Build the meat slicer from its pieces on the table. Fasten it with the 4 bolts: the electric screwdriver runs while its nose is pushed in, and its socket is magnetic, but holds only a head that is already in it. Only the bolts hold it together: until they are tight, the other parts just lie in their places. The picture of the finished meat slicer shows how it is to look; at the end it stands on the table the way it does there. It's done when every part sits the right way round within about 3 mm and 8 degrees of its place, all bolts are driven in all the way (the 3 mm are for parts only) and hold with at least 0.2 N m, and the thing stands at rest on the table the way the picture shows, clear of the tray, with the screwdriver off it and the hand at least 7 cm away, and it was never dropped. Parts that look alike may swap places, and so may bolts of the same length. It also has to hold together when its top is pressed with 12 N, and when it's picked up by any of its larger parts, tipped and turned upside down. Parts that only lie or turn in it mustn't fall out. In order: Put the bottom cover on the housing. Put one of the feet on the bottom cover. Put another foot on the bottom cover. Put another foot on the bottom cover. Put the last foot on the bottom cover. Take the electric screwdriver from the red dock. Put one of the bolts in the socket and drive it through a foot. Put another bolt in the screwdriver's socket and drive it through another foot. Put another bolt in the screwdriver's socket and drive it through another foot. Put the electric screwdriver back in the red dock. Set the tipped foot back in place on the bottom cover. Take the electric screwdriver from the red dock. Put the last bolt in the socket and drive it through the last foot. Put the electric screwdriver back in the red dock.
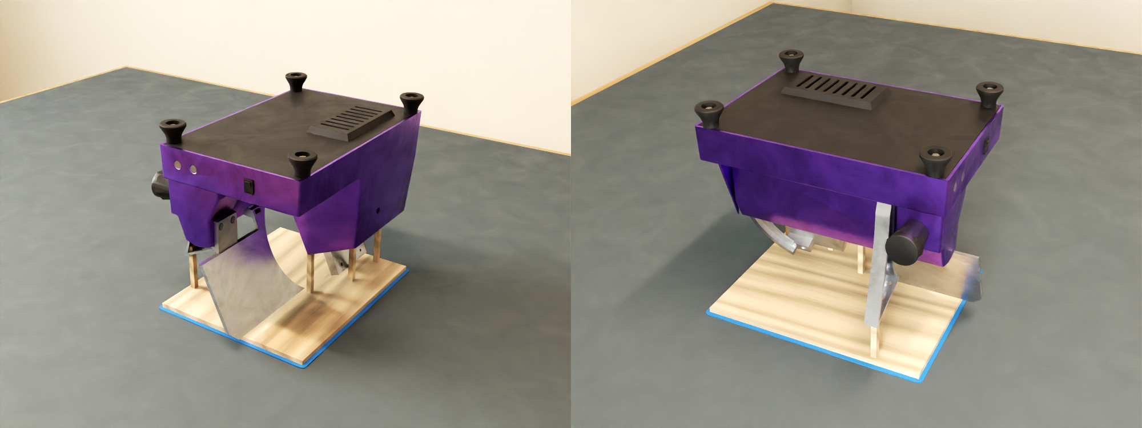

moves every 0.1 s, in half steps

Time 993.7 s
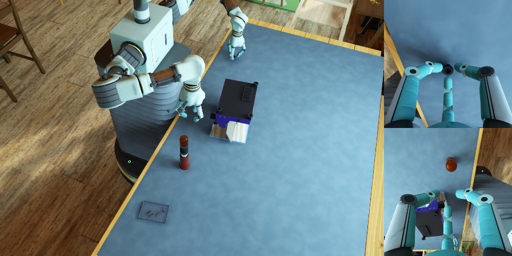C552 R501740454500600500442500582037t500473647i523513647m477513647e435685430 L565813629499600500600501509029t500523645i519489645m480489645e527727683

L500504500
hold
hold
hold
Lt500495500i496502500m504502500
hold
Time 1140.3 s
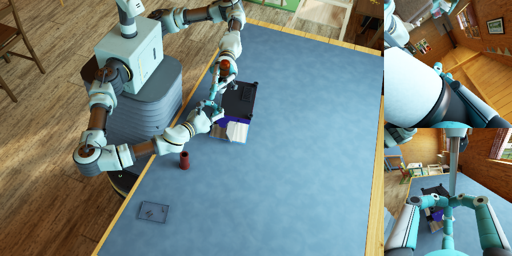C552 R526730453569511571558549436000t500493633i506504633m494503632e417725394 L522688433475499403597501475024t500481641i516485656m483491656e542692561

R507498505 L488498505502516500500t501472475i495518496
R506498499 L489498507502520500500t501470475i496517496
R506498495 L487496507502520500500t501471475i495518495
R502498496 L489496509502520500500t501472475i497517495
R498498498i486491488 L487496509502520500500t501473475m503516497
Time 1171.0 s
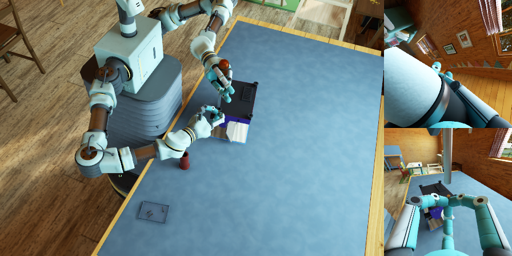C552 R527736452569511571558549436000t500493633i506504633m494504632e418727393 L533688433538500408592500538024t500480640i518484657m486493655e532677554

Lt502476478
Lt502476479i494519496m500514497
Lt502476479i494519496m499513498
Lt502475478i494519495
Lt502472477i494519495
Lt502472476i496519495m501514498
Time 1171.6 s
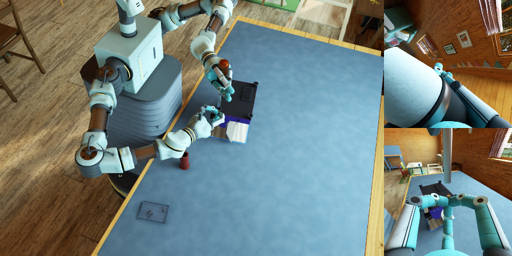C552 R527736452569511571558549436000t500493633i506504633m494504632e418727393 L533688433538500408592500538019t500485644i514486656m485492655e532677554

Lt502472476i495520495m501514498
Lt502471475i497518495
Lt502474476i499516495
Lt502475477i498516495
Lt502475477i499515496
Lt502476478i502513498
Lt502476478i503512499m505516496
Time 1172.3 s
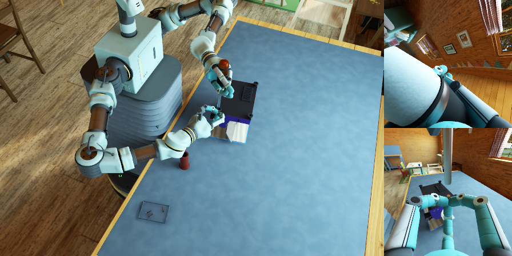C552 R527736452569511571558549436000t500493633i506504633m494504632e418727393 L533688433538500408592500538017t500480640i507493651m483491656e532677554

Lt502476478i504511500
Lt502476478m504516496
Lt502476478i503511500
Lt502476478
Lt502477479
Lt502477479m500514497
Lt502478480i500512499
Lt502478480
Lt502477480i501512499
Lt502478481i502511499m498513498
Lt502477479
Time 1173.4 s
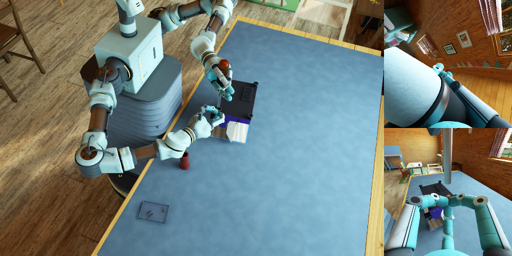C552 R527736452569511571558549436000t500493633i506504633m494504632e418727393 L533688433538500408592500538016t500485644i513487655m486493655e532677554

Rt500505496 Lt502474478m498513499
Lt502474478
Lt502477480
Lt502477480
Lt502474477i500513499m504516496
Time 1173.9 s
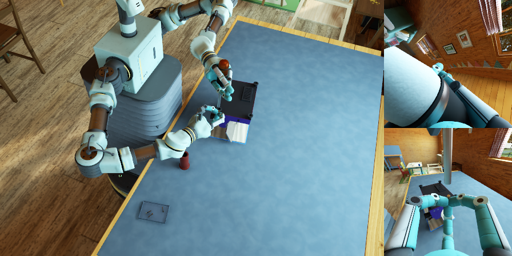C552 R527736452569511571558549436000t500493633i506504633m494504632e418727393 L533688433538500408592500538022t500484643i514487656m480489657e532677554

Lt502473477m505517496
Lt502474477m504516496
Lt502477479i497515498
Lt502477479i495516497
Lt502478480
Lt502478480i493517496
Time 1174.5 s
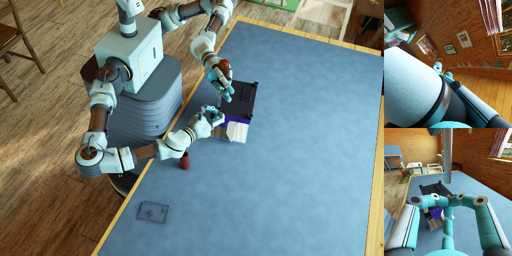C552 R527736452569511571558549436000t500493633i506504633m494504632e418727393 L533688433538500408592500538023t500479639i516485657m486493655e532677554

Lt502478481i492518495
Lt502478481i491518495
R496498500 L499494506t502477480i491518495
R492498497 L501488510t502474478i497515496m499513498
R483500489 L504488524502504502500t502474478i492518494
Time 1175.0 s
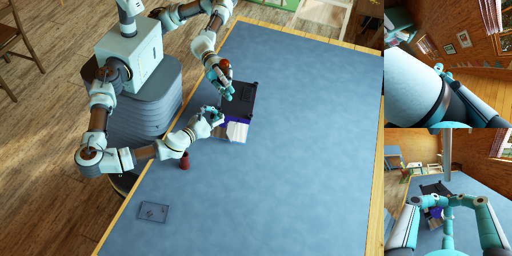C552 R527736451569511571558549436000t500493633i506504633m494504632e417727393 L533687434538500408592500538019t500481641i512488655m485492655e532676555

R474502480 L508488543504508502500t502475478i495517495
R463506469500500504500 L514498567506512501500t502477480i501513497
R456514460499500510500 L520508591508516501500t502478481i502513497
R449524450500502524500 L525520606508520503500t502477480i502512498
R445538445499504536500 L530528614508522503500t502475478i502511499
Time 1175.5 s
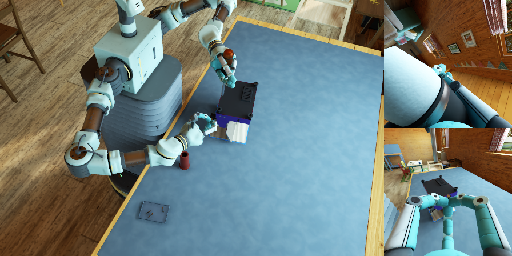C552 R519740443569516571554554435000t500493633i506504633m494504632e409727394 L537689449529503404596500529015t500483642i509492653m485492655e537677570

R441552441501508552500 L532530616508524501500t502475478i503509500
R436566439499512562500 L532532616506524501500t502475478
R432574438498518568500 L530534616506526501500t502477480i502510500m499514498
R432578438496522571500t500504497 L531536618504526502500t502478481i501510499
R432578436494526571500 L531534618502526502500t502476479i500511499
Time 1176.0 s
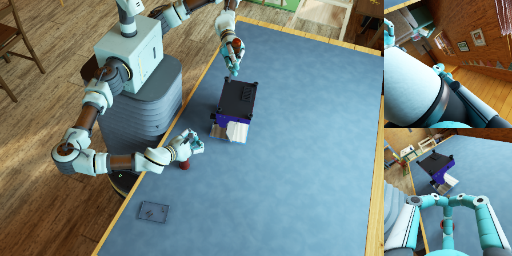C552 R506755430562546564519570431000t500493633i506504633m493504632e399725395 L543696472513506401599500513017t500485644i511489654m483491656e542687598

R434576434492528571500 L530536616502526500500t502474478i500511499
R434576432492532569500 L528534616500526500500t502474478m501515497
R436574433490534567500 L528534616500526500500t502474477i501511499m502515497
R436574433490538563500 L529532618498526500500t502476478i501511499m502515497
R438574437487540561500 L529532618498524500500t502477479
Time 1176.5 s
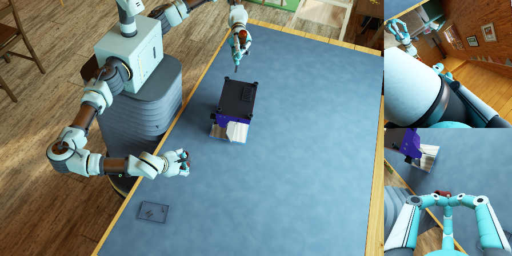C552 R494771417548572549475565429000t500493633i506504633m493504632e395725396 L548703493497505400600500497022t500479639i513487655m484492656e540699622

R438574437485542558500 L528530612496522500500t502477480
R436576437481544556500 L527528600496520500500t502479481
R436576435479546554500 L521522578496516500500t502477479
R436576435477548552500 L513514555498512500500t502474478
R436578435474550550500 L505506532500508500500t502477479
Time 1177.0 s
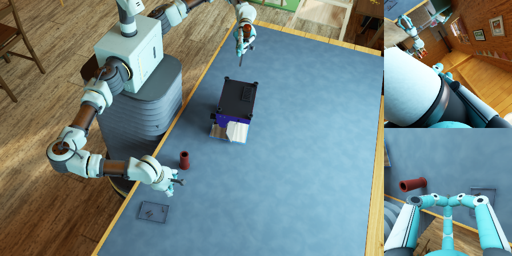C552 R481787403527592527432539437000t500493633i506504633m493504632e395726396 L553708512484501401599500484021t500480641i513487655m484492656e535708635

R436580435472552549500e520498494 Lt502477479i500512499
R439580441472550543500 Lt502475478e504504498
R445576447473544535500 Lt502478480
R456574462478534526500 L498498502t502478481i498514498m502514497
R468570475483524518500 Lt502478480i498514498
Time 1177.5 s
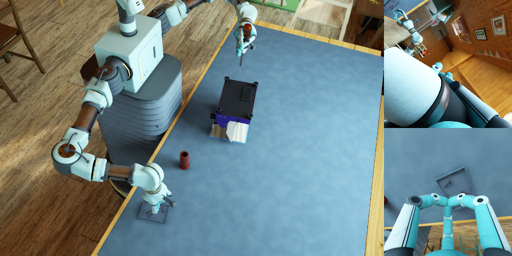C552 R468806390504600504408505462000t500493633i506504633m493504632e398727396 L553709513482501402598500482020t500483643i515486656m485492655e535709636

R481560488489514511500 Lt502476479
R488552495e524504496 Lt502475478
R494540501 Lt502476479i497514498
R496528500 Lt502476479i497515498
R498518502 Lt502477480m500513498
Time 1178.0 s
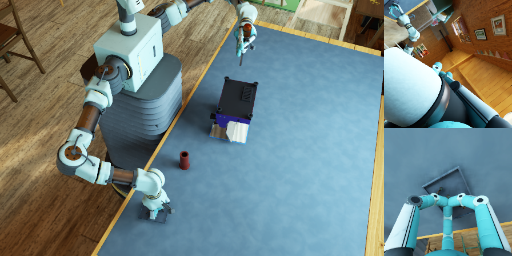C552 R466815388500600500406500466000t500493633i506504633m493504632e401728395 L553709513482501402598500482020t500483643i516485656m486493655e535709636

R500510502 Lt502474478i495516497
R500504502 Lt502473477
Lt502472476i494517496
Lt502473477
Lt502476478i498514497
Lt502477479i499514498
Lt502476478
Lt502476479
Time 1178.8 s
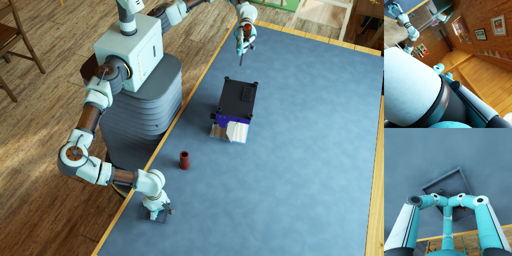C552 R466817388500600500406500466000t500493633i506504633m493504632e402729395 L553709513483500402598500483022t500479639i512488655m484492656e535709636

Lt502477480i499514498
Lt502476478i499514498m503515497
Rt500503498i497497497m503499498 Lt502473477
Rt500501499i499499499m501500500 Lt502474477m503514497
Rt500495499i504502499m495503500 Lt502476478m504515496
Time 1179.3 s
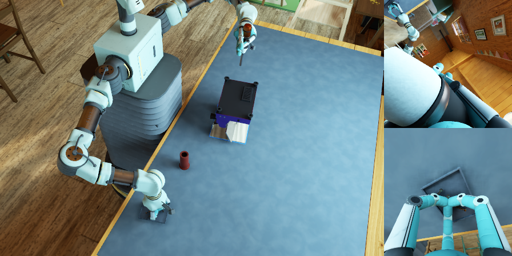C552 R466817388500600500406500466000t500493633i506504633m493504632e402729395 L553709513482500402598500482022t500479640i513487656m484491656e535709636

Rt500492499i507503499m494504500 Lt502477479
Lt502476479
Lt502477479
Lt502476478
Lt502474477i499515497
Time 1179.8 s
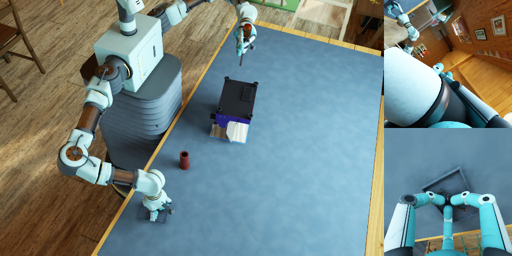C552 R466817388500600500406500466013t500485632i513507632m488508632e402729395 L553709513482501402598500482018t500481641i513487656m487493655e535709636

Lt502476479m500513498
Lt502478480m499512498
Lt502476479i499514498m499512498
Lt502474477i499514498
Lt502474477
Lt502474477i500514498
Lt502475478i501513498m499512498
Lt502476478
Lt502474477
Lt502473477i500514498
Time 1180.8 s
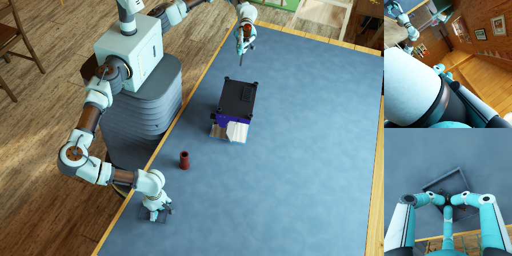C552 R466817388500600500406500466014t500485632i513507633m487508632e402729395 L553709513482500402598500482016t500483642i510489654m486492655e535709636

Lt502474476
Lt502472476m499513498
Lt502472476i500513499
Lt502474476i501513499
Lt502471475i502512499
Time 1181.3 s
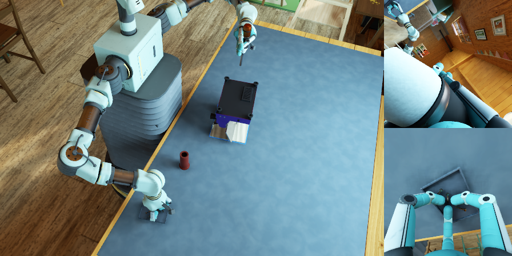C552 R466817388500600500406500466014t500485632i513507633m487508632e402729395 L553709513482501402598500482019t500482642i513488656m485492655e535709636

Lt502471474m499513498
Lt502472474
Lt502472474
Lt502474475
Lt502475476
Lt502476477
Lt502476477i500513499
Lt502476478
Lt502476477i498514498m499513499
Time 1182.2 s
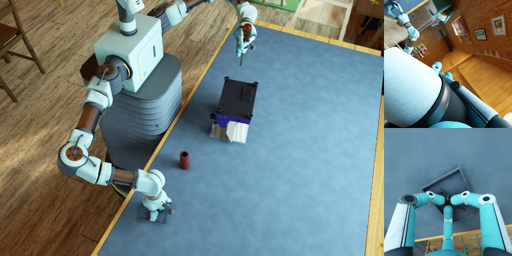C552 R466817388500600500406500466014t500485632i513507633m487508632e402729395 L553709513482501402598500482023t500482642i517485657m485492655e535709636

Lt502474476
Lt502473475i495516497m500514498
Lt502474476
Lt502474476i497515497m503516497
Lt502475477i498514498m503516497
Lt502474476i498515497m504516497
Lt502472474m505517496
Lt502472475
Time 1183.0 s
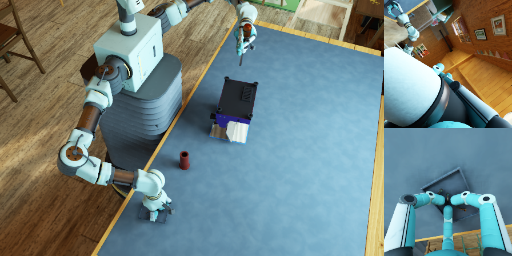C552 R466817388500600500406500466014t500485632i513507633m487508632e402729395 L553709513482501402598500482021t500480640i511488655m483491656e535709636

Lt502473474
Lt502474475i499514498
Lt502476477
Lt502477477
Lt502477478i500513498
Lt502477478i501513499
Lt502478479
Lt502477478
Lt502477479i499514498
Lt502477479i499514498
Lt502477479i499515498
Lt502475477i498515497
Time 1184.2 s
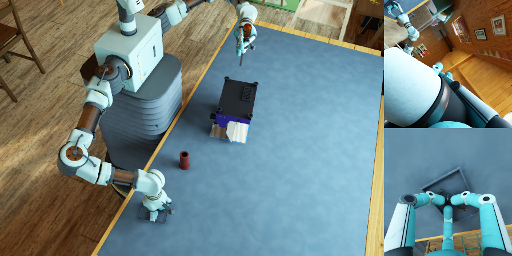C552 R466817388500600500406500466014t500485632i513507633m487508632e402729395 L553709513482500402598500482021t500480640i514487656m485492655e535709636

Lt502474477
Lt502475478i497516497
Lt502475478
Lt502473476i499515498m500515497
Lt502471475i499514498
Lt502472475
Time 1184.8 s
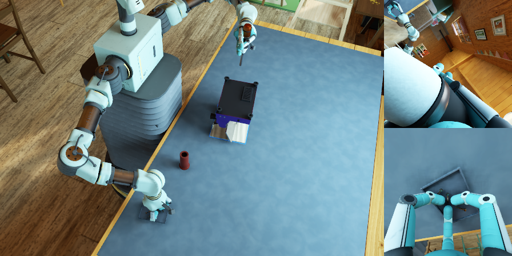C552 R466817388500600500406500466014t500485632i513507633m487508632e402729395 L553709513482501402598500482019t500481641i512488655m485492655e535709636

Lt502476477
Lt502476478
Lt502477478
Lt502477478i500514498m499513498
Lt502474477
Lt502477479
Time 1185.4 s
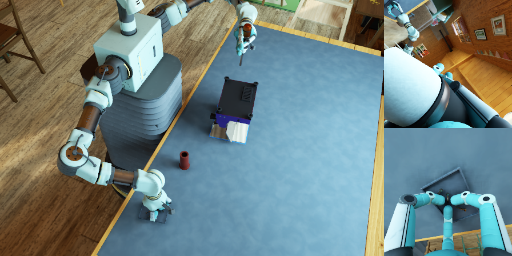C552 R466817388500600500406500466014t500485632i513507633m487508632e402729395 L553709513482501402598500482021t500478639i512488655m485492655e535709636

Lt502476478
Lt502473476
Lt502474476
Lt502474476
Lt502474476i501514499
Lt502476478
Lt502477479
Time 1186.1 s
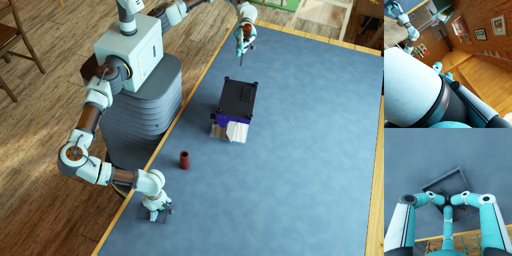C552 R466817388500600500406500466014t500485632i513507633m487508632e402729395 L553709513482501402598500482024t500479640i516486656m484492655e535709636

Lt502476478
Lt502474476i495517497
Lt502474476i495518496
Lt502475477
Lt502477479
Lt502477479
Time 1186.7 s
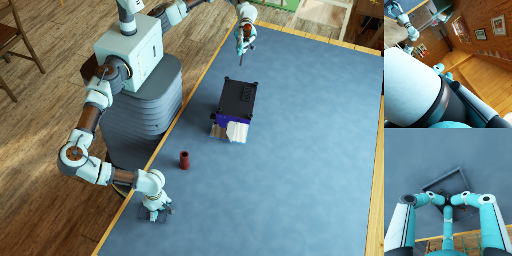C552 R466817388500600500406500466014t500485632i513507633m487508632e402729395 L553709513482501402598500482020t500480640i511488655m484492655e535709636

Lt502476478i500514498
Lt502474476
Lt502473476
Lt502475477
Lt502477479
Lt502475477i501514498
Lt502475477m501513497
Lt502475477
Lt502476478i501514498
Lt502477479m501513498
Lt502476478m501513498
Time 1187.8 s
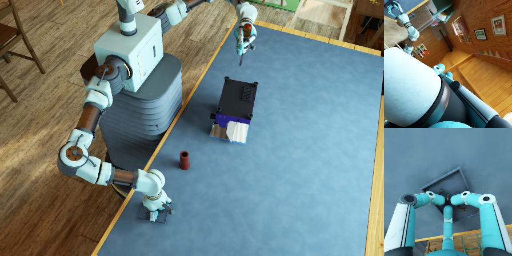C552 R466817388500600500406500466014t500485632i513507633m487508632e402729395 L553709513482501402598500482018t500480640i510489654m486493655e535709636

Lt502476478i501514499m500513498
Lt502476478m500513498
Lt502476478i502513499m500513498
Lt502477479i502514499
Lt502477479
Lt502477479i501514499m501514497
Lt502477479i497516497
Lt502477479m502514497
Lt502477479i494518496
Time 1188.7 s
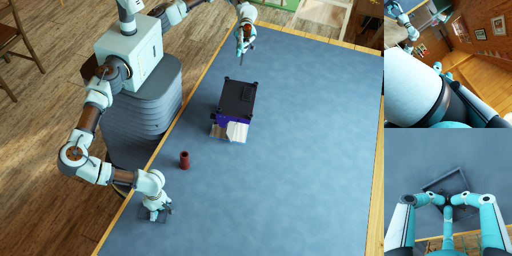C552 R466817388500600500406500466014t500485632i513507633m487508632e402729395 L553709513482501402598500482024t500479639i517485657m485492655e535709636

R498496502t500501500i499499499m501499499 Lt502477480i493519496
R496496504500496500500t500503499i496498498m504497498 Lt502478481i493519495
R494496505500492500500t500504498i494497497m505497497 Lt502476479i497516496
R492498505500492500500t500505497i494497496m506496496 Lt502472477i493519494
R494502505500492500500t500499501i502501502m498501502 Lt502471476i498516496
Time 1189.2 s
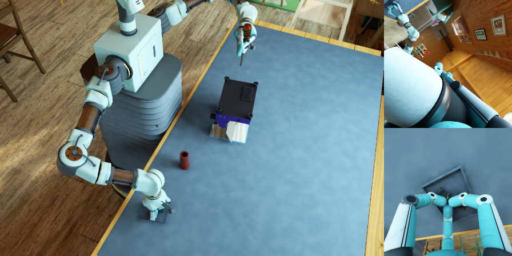C552 R465817389500600500407500463003t500489630i508505630m492505629e401729395 L553709513482500402598500482019t500484643i514487656m485492655e535709636

R496506504 Lt502473477i496517495
R498508504 Lt502473476i501514497m501513498
R498508504t500499501 Lt502473476i500514497
Lt502474476
R498502502 Lt502476478i502512498
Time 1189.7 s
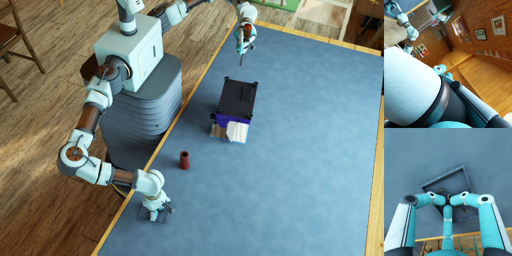C552 R465818389500600500408500461010t500487632i511507632m489506632e401729395 L553709513482500402598500482019t500478639i508492652m483491656e535709636

Lt502477479i503511499m502514497
Lt502477479
Lt502477479i504510500
Lt502475478i504510500m502513497
Rm499501501 Lt502475478
Lt502475477i503511500
Lt502473477
Rt500499501 Lt502474477m500514498
Rt500501500i499499500m501500500 Lt502475477i502511499m499514498
Rt500503499i496498498m504498498 Lt502473476i502511500m499514498
Rt500505497i494496496m506496496 Lt502475477
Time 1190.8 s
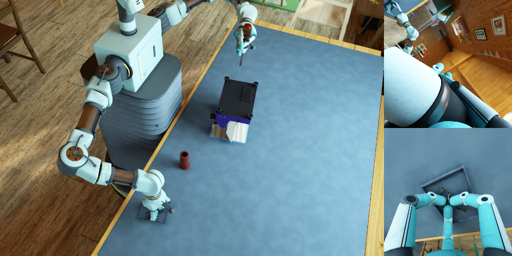C552 R465818389500600500408500461009t500487632i511506632m489507632e401729395 L553709513482500402598500482021t500479640i513488655m485492655e535709636

Ri494496496m506496496 Lt502475477
Rt500503498i495497497m505497497 Lt502474476i501512499
Rt500500501i498500500m501499500 Lt502475477i499513499
Lt502474476i499514498
Rt500501500i498500499m502499499 Lt502475477i497515498
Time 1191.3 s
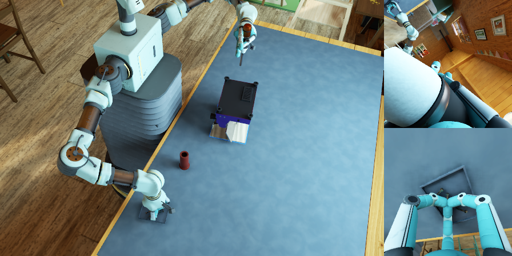C552 R465819389500600500408500461001t500491630i507503630m493504630e402729395 L553709513482500402598500482027t500479640i520483657m485491656e535709636

Ri498499499m502499499 Lt502475477i496516498m500515497
Lt502475477i495516497
Lt502474476
Lt502474476m499515498
Lt502475477i496516497m499515498
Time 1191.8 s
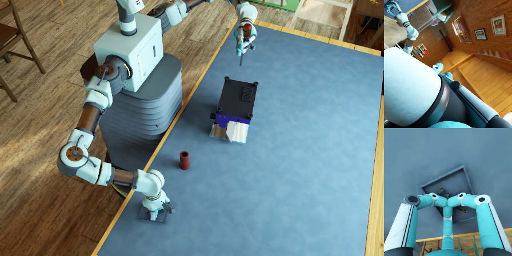C552 R465819389500600500408500461001t500491630i507504631m493504630e401729395 L553709513482500402598500482022t500479639i513487655m484492656e535709636

Lt502476477i497515497
Lt502476477m501515497
Lt502476477m500515497
Lt502477479m501515497
Lt502478479i499514498m501515497
Lt502477479
Lt502474477i500514498
Lt502476478i501513498
Lt502474476
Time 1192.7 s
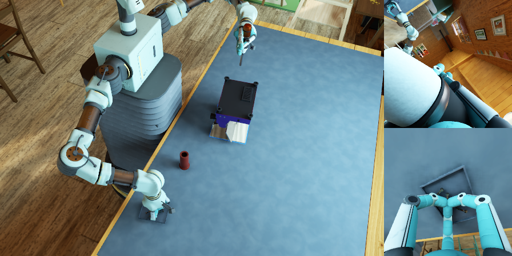C552 R465819389500600500408500461001t500491630i507504631m493504630e401729395 L553709513482500402598500482017t500483642i511489655m485492655e535709636

Lt502473476
Lt502476478i500514498
Lt502477479
Lt502476478
Lt502475477i501513499
Lt502475477
Lt502476478i502513499
Lt502476478i502513499
Lt502477479
Lt502476478
Lt502475478
Lt502475477
